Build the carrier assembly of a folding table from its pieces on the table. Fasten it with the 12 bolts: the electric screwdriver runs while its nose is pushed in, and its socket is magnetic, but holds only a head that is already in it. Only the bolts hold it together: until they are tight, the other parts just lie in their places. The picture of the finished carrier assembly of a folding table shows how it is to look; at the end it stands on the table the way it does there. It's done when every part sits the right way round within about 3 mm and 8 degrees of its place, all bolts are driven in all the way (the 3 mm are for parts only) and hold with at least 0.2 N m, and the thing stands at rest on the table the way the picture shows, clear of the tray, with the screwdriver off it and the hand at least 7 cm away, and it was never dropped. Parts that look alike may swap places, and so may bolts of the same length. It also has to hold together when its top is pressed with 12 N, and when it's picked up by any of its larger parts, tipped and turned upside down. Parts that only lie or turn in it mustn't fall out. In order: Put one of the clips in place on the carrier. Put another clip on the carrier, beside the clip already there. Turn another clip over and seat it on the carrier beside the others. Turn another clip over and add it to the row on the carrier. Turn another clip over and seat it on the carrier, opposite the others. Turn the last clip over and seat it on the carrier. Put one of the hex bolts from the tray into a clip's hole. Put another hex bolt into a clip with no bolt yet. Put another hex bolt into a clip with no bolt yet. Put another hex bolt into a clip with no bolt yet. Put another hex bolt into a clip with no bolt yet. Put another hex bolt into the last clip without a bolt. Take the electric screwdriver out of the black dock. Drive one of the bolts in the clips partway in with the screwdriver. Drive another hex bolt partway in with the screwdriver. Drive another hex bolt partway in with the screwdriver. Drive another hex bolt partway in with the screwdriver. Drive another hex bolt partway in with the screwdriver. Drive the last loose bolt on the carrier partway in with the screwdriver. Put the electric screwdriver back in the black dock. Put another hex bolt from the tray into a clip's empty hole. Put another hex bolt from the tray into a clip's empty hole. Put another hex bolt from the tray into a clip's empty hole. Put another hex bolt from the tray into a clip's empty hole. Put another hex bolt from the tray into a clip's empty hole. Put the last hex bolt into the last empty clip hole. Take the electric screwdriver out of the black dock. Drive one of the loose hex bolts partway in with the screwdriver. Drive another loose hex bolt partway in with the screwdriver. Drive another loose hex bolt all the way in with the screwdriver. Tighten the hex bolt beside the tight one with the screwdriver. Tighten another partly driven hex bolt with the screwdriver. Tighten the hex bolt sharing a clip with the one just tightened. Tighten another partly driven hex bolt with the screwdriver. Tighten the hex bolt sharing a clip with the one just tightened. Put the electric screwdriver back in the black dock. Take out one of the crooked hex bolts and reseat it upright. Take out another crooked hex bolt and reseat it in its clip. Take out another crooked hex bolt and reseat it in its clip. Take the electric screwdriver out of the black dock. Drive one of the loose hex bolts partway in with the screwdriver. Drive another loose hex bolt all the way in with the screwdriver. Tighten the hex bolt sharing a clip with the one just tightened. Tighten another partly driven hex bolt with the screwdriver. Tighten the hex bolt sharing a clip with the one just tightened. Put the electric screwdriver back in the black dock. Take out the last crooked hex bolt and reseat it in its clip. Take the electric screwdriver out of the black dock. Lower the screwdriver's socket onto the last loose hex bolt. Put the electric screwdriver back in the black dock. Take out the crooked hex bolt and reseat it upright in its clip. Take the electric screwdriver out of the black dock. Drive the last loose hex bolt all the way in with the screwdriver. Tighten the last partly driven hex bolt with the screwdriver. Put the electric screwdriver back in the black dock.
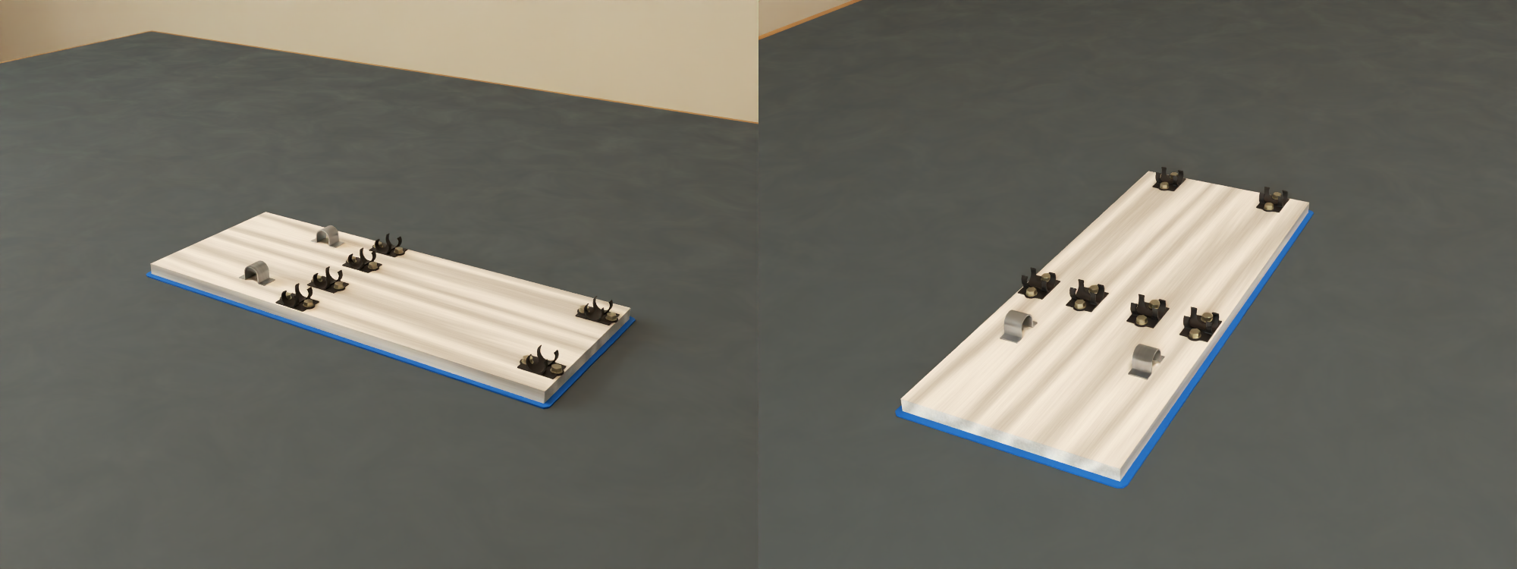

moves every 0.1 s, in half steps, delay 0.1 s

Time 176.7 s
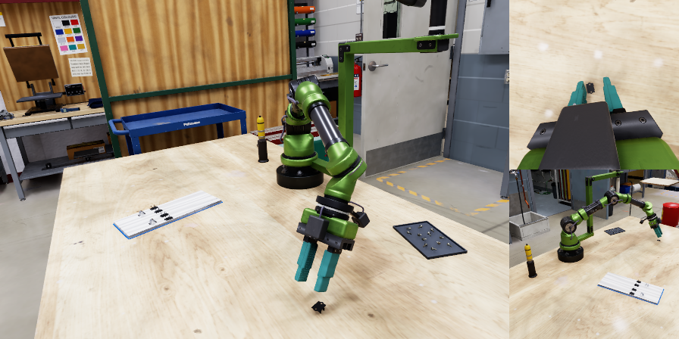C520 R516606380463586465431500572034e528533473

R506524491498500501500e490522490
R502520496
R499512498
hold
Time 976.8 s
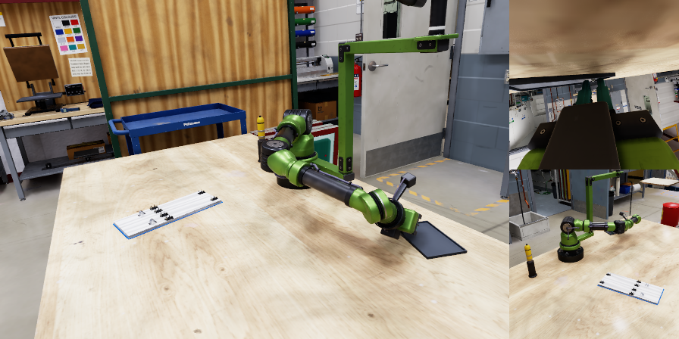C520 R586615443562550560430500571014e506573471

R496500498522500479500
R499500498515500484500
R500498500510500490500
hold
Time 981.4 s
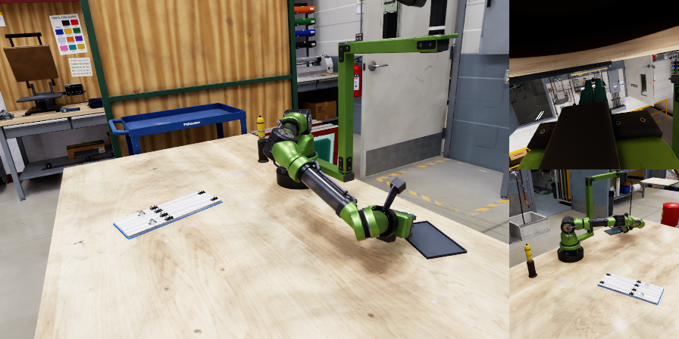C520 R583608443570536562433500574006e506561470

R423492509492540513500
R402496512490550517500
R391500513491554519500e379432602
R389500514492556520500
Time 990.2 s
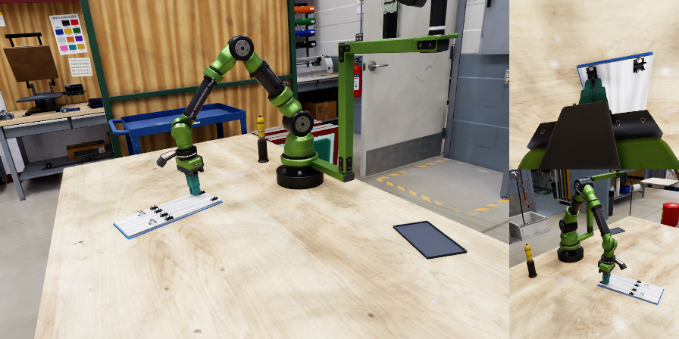C520 R438615524505600505564500423006e487501532

hold
hold
Re504500482
hold
hold
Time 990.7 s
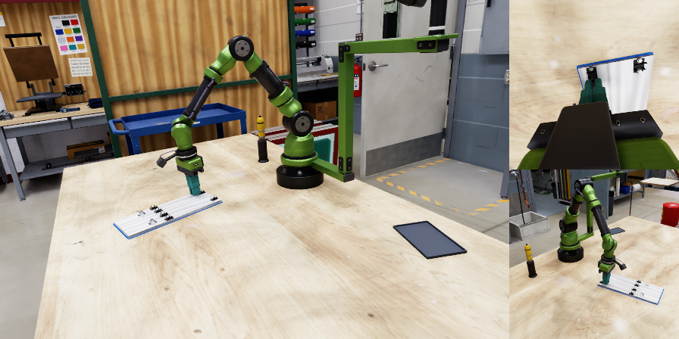C520 R438615524505600505564500423006e487501530

hold
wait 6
R500500500500502500500
R500500500500504500500
R500502500
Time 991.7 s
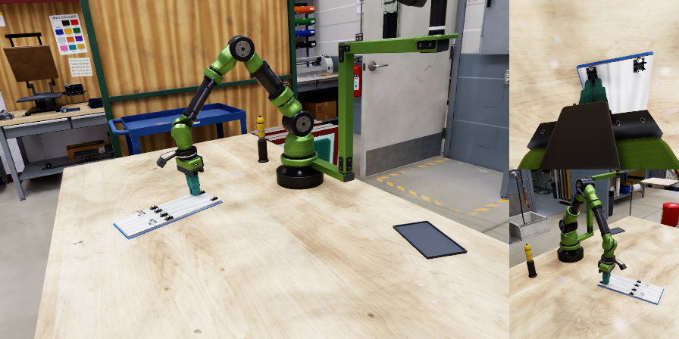C520 R438615524506600505563500422006e487501530

R500504500
R500506500
hold
R500502500
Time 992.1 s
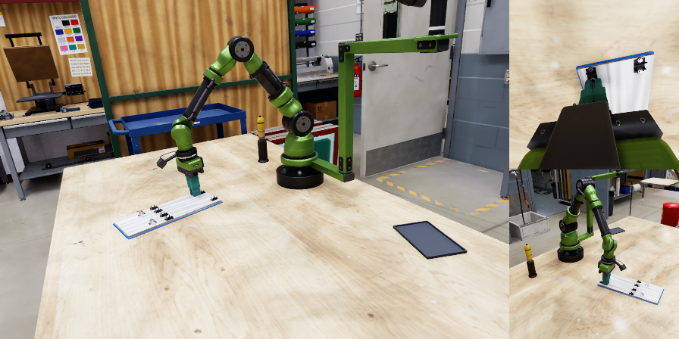C520 R438616524506600505562500422006e487502530

hold
hold
hold
Re503502480
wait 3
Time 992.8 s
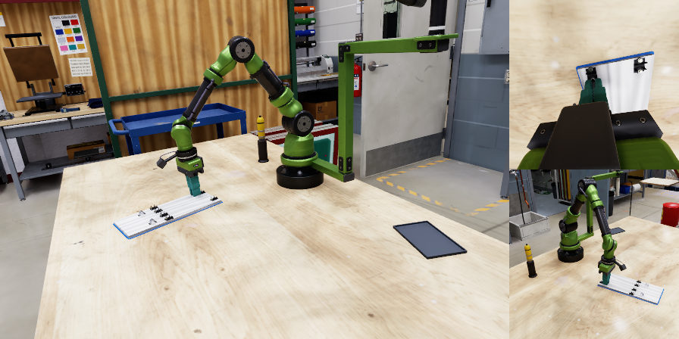C520 R438616524506600505563500422006e487502527

hold
R500500500500500500515
R500500500500500500507
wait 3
R500498500
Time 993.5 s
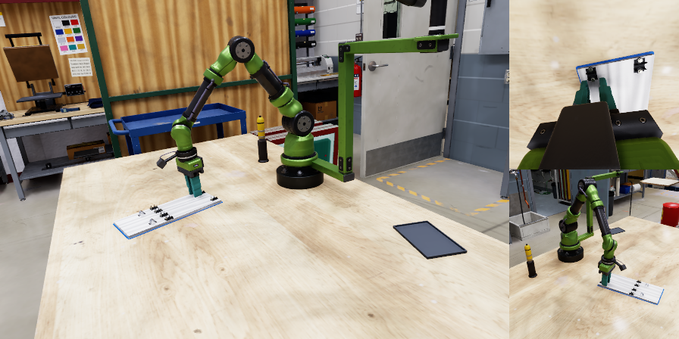C520 R438616524506600505563500422013e487502527

R500496500
R499490498
R499484498
R497484500
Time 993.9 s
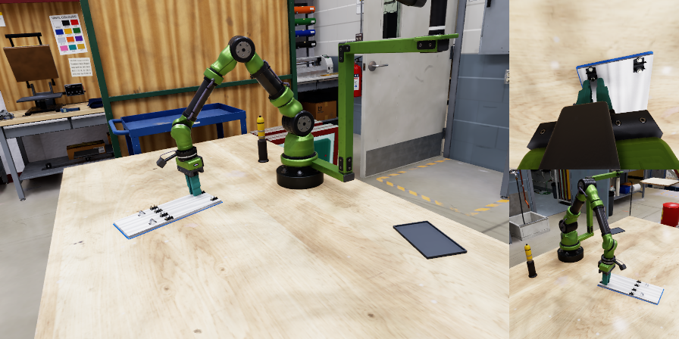C520 R438615523506600505563500422013e488501528

R498490501
R500496500
hold
hold
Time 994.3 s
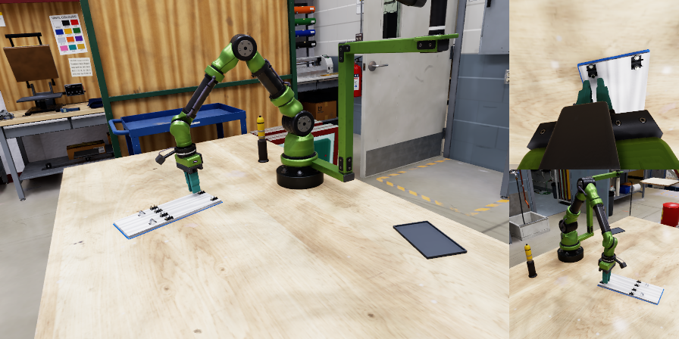C520 R438613523506600505562500422013e489501528

hold
Re507504473
hold
hold
hold
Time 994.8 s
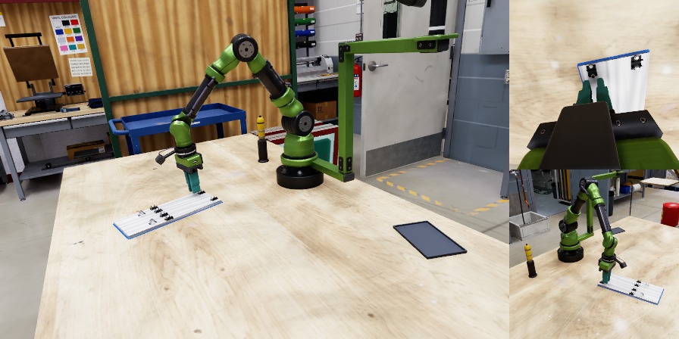C520 R438613523506600505563500422013e490501524

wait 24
R500498500
R500492500
R500484500
R501472502
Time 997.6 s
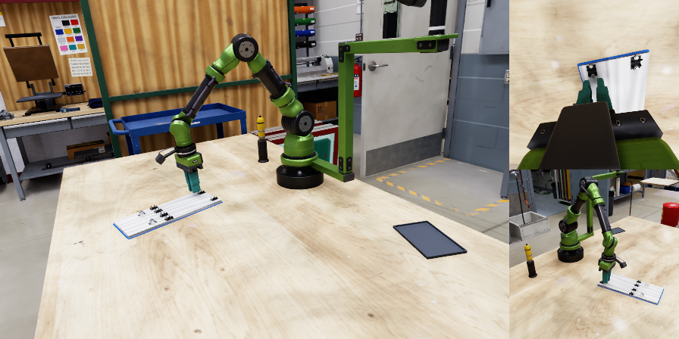C520 R438612523506600505563500422013e491500525

R503462508500498500500
R509462523502496499500
R520468542504492495500
R532468568505486494500
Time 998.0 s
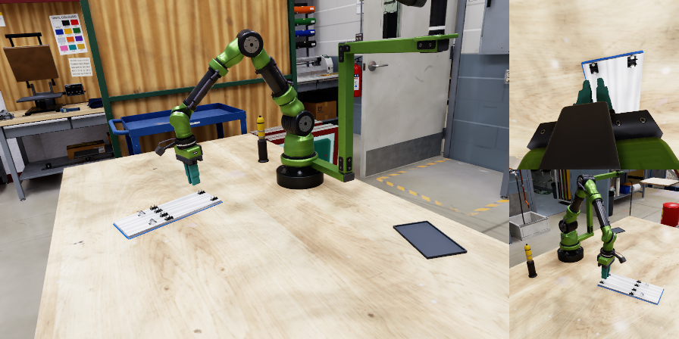C520 R439604527506600506564501423013e496497528

R542464586505482494539
R546462595507482493500
R549460598509482491500
R549460595509480491500
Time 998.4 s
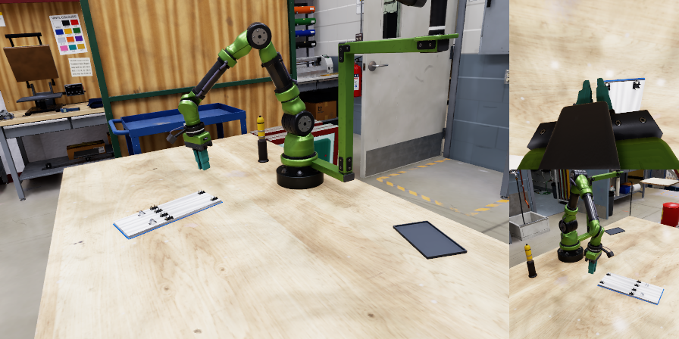C520 R448597545510599511573500432021e505491536

R552460593510480493500
R556460591510480493500
R559460588510480493500
R561458584510480493500
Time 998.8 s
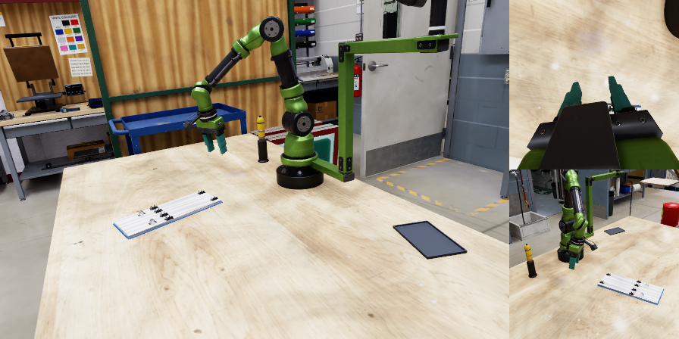C520 R459588565512597519583501444052e518488544

R561458581510480493500
R563458578510480493500
R565456576511480495500
R567456572511480495500
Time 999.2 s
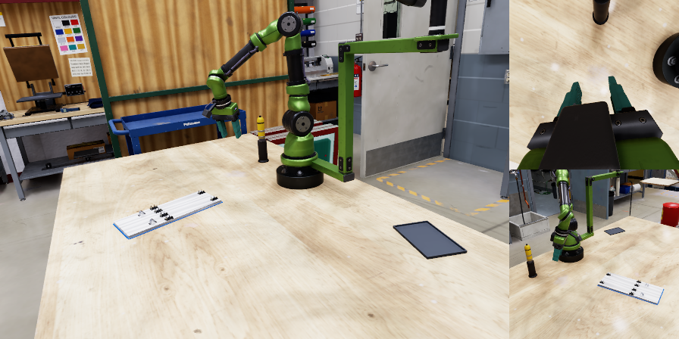C520 R473579582513595527590500457052e535487550

R569456568511482495500
R570456566512482496500
R569458561512482496500
R559464551509484496500
